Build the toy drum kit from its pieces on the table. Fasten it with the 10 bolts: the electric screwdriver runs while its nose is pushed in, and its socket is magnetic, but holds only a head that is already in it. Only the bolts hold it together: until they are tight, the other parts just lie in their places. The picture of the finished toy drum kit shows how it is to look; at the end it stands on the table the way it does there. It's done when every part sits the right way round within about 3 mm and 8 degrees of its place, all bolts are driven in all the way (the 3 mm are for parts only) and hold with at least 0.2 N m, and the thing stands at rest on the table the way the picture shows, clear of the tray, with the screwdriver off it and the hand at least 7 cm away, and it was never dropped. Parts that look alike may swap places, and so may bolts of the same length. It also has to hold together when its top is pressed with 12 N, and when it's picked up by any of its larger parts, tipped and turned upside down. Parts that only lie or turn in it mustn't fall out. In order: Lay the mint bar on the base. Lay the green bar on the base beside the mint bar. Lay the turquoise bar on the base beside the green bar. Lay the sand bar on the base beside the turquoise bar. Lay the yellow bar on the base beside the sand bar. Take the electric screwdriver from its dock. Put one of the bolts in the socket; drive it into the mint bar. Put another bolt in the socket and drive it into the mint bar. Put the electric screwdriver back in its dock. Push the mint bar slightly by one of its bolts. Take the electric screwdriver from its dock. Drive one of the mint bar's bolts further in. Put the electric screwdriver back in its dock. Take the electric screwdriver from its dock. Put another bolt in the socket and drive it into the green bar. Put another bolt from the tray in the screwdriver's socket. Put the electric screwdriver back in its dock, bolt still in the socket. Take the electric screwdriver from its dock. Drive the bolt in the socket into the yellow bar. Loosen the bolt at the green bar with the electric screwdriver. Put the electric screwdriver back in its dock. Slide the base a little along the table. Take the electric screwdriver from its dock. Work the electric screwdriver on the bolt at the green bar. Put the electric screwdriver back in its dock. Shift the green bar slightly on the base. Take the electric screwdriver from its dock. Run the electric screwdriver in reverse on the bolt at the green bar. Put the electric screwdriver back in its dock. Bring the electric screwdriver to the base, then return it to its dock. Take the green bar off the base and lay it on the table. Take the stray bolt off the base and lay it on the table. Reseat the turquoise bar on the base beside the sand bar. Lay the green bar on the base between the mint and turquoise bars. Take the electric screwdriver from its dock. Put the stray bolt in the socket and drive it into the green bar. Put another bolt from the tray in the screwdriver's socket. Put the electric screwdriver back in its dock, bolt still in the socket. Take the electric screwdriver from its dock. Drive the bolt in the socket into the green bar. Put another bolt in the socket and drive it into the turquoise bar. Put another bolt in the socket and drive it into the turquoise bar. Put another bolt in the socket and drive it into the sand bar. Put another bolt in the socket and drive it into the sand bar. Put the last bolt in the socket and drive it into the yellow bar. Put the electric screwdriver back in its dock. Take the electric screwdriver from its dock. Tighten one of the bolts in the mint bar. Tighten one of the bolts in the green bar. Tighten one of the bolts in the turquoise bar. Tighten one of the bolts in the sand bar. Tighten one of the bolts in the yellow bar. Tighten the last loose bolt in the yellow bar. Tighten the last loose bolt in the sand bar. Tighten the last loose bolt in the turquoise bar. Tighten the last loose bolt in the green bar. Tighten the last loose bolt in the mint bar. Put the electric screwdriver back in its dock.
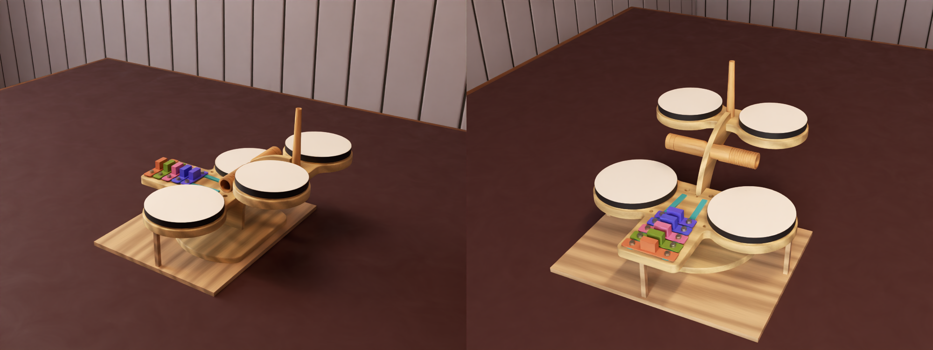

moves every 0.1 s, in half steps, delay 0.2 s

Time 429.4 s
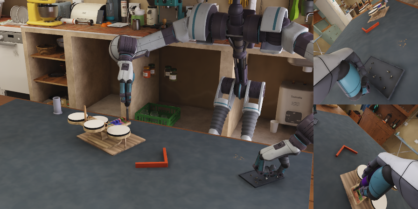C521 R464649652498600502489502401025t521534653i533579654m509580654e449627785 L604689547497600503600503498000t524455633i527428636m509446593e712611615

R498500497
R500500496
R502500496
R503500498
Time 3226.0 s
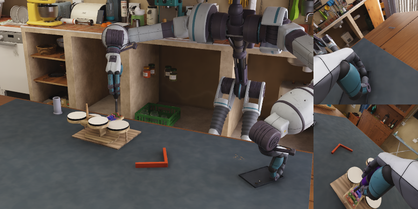C521 R451642661501600500489500401025t522536653i534581654m509582654e447607799 L616695557504600500442502418000t525455634i527428635m509446593e674600599

Lt499495500i500505500
L499502503t500495500i501505500
Lt500496500i500505500
Lt500500499i500501499
Lt500499499i500502499m500500497
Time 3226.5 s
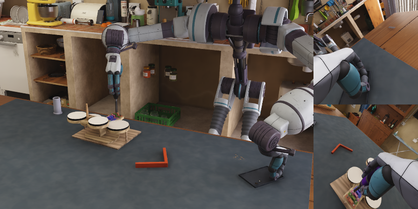C521 R451642661501600500489501401025t522536653i534581654m509582654e447607799 L615695557504600500442502419000t524451634i527433636m509446593e674600599

Lt500498499
Lm500500496
Lm500500497
Lm500500497
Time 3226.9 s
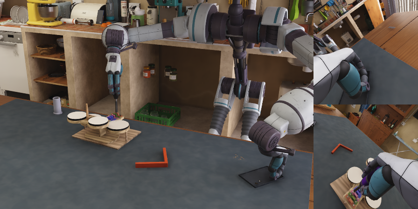C521 R451642661501600500489501401025t522536653i534581654m509582654e447607799 L616695557504600500442502419000t524451633i528434635m509446589e674600599

hold
hold
hold
hold
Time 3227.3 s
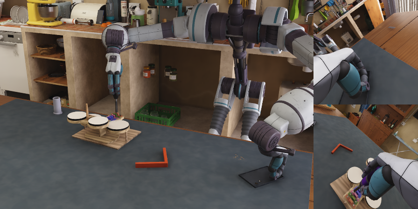C521 R451642661501600500489501401025t522536653i534581654m509582654e447607799 L616695557504600500442502419000t524450633i528434635m509446587e674600599

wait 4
Li500502499
L502498499m500500499
L502494499t500498499m500499498
L500490500
L500488500m500500498
L500488500
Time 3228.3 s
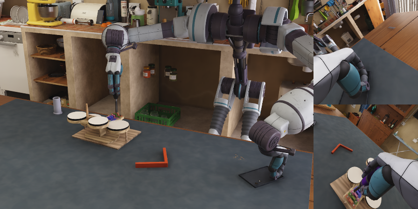C521 R451642661501600500489501401025t522536653i534581654m509582654e447607799 L616694557504600500442502419000t524450633i528435635m509445586e675600599

L500490500
hold
hold
hold
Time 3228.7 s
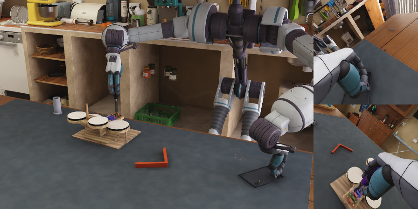C521 R451642661501600500489501401025t522536653i534581654m509582654e447607799 L615692557504600500442502419000t524450633i528435635m509446584e675599599

Rt500527491
hold
hold
hold
Rt501527491
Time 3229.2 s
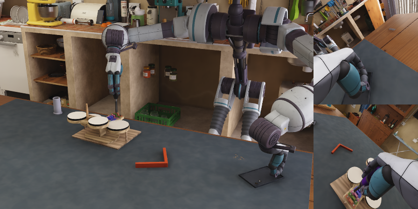C521 R451642661501600500489501401025t521536653i534580654m509582654e447607799 L615692557504600500442502419000t524450633i528435635m509446584e675599599

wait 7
Rt502527491
hold
hold
hold
L495494503t501500500i500499500m500500502
L489488509t500503500i499496500m500500503
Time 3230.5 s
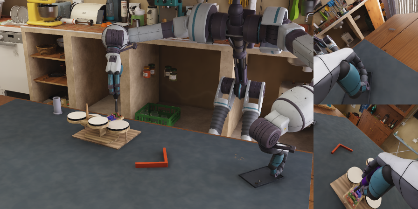C521 R451642661501600500489501401025t521536653i534580654m509582654e447607799 L615692557504600500442502419000t524450633i528435635m509446584e675599599

L480484517t500505500i499494500e494488499
L476486522m500500503
L478488518m500500503
L486496516503500501500
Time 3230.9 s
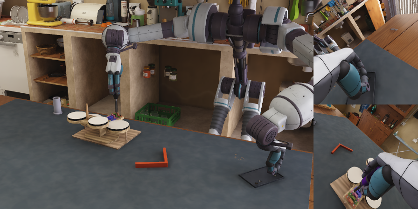C521 R451641661501600500489500401025t521536653i534580654m509582654e447606799 L612689560504600499442502419000t524454633i527429635m509446588e674597598

L493498507m499500503
hold
Lm500500503
hold
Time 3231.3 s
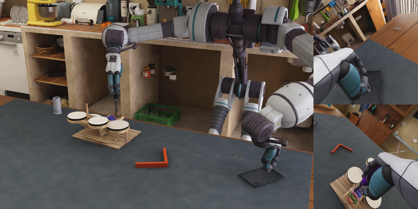C521 R451642661501600500489501401025t521536653i534580654m509582654e447606799 L610688562504600500442503419000t524455633i527428635m508446591e674597598

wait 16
L502500499500498500500
Ri498490497 L505506497500494500500
L511510491500490500500
Rt502527491 L518516484500486500500
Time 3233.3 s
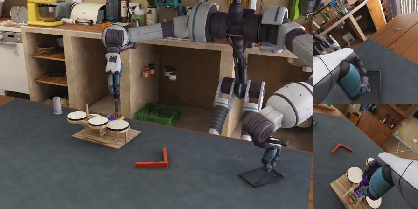C521 R451642661501600500489501401025t521536653i533580654m509582654e447606799 L610689561504600501444503418000t524455633i527428635m509446593e674598598

L522520479500484500500
L518524484500486500500
L513522490498492501500
L505518497
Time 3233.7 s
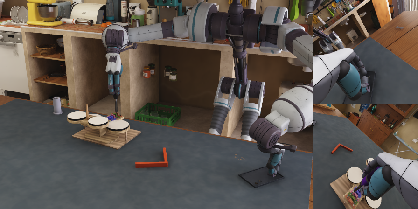C521 R451642661501600500489501401025t522536653i533580654m509582654e447606799 L614694558504600501453503412000t524455633i527428635m509446593e675601599

L503510501
L500504500500500500500
hold
Li500499501
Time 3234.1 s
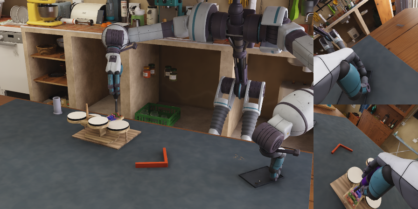C521 R451642661501600500489500401025t522536653i533580654m509582654e447606799 L615695557504600501453503412000t524455633i527429635m509446593e675602599

hold
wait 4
L502502503e502494499
hold
L504502502i499498501
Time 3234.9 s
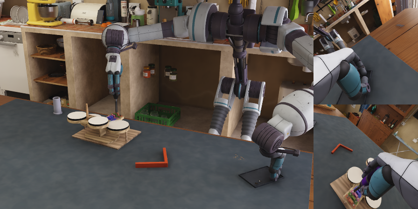C521 R451642661501600500489501401025t522536653i533580654m509582654e447606799 L615695558504600501454503412000t524455633i527429635m509446593e674602599

hold
Li499497502
hold
hold
Li499497502
hold
Li499496502
hold
L500502500
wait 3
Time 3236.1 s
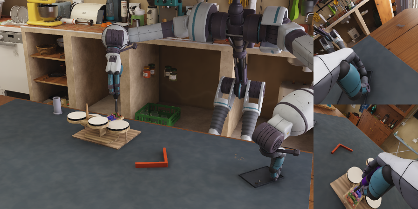C521 R451642661501600500489501401025t522536653i533580654m509582654e447606799 L615695558504600501453503412000t524455633i527428636m509446593e675601599

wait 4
Lt500498500i500501500
Lt500495500i500505500
hold
Lt500496500i500505500
Lt500501500i500501500
Lt500499499i500502499m500500497
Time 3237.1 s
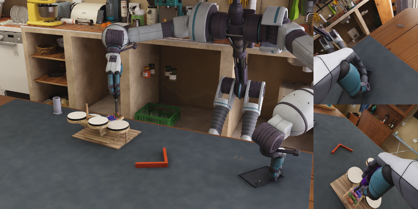C521 R451642661501600500489500401025t522536653i533580654m509582654e447606799 L615695558504600501453503412000t524450633i527433636m509446593e675601599

Lm500500496
Lm500500496
Lm500500497
hold
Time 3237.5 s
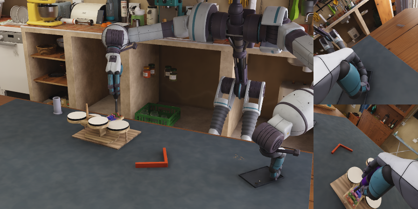C521 R451642661501600500489501401025t522536653i533580654m509582654e447606799 L615695558504600501453503412000t524451633i528433635m509446589e675601599

hold
Lm500500499
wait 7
L503498501m500500499
L503496501t501498499m500500498
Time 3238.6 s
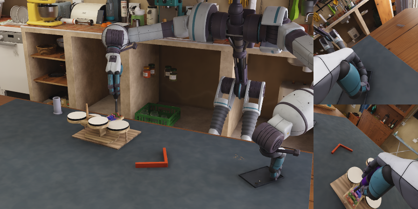C521 R451642661501600500489501401025t522536653i533580654m509582654e447606799 L615695558504600501453503412000t524451633i528433635m509446587e675601599

L502492499
L500490500i500501499
L500488500m500500499
L500490500
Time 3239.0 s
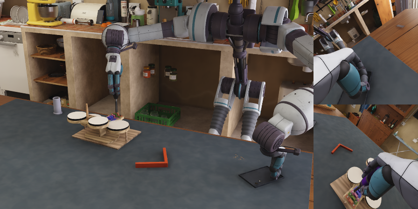C521 R451642661501600500489501401025t522536653i533580654m509582654e447606799 L615694558504600501453503412000t524450632i528434635m509446585e675600599

hold
hold
L500500500
hold
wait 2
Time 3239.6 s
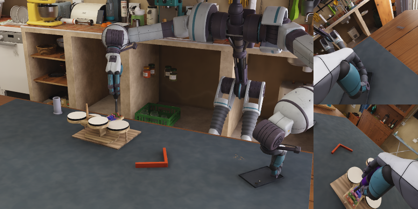C521 R451642661501600500489501401025t522536653i533580654m509582654e447606799 L615692558504600501453503412000t524450632i528434635m509446584e676600599

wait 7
Lt500499500
L500500500500498500500
L501500502500496500500
L501498502500492500500
L502498499500490500500
L500498500500486500500
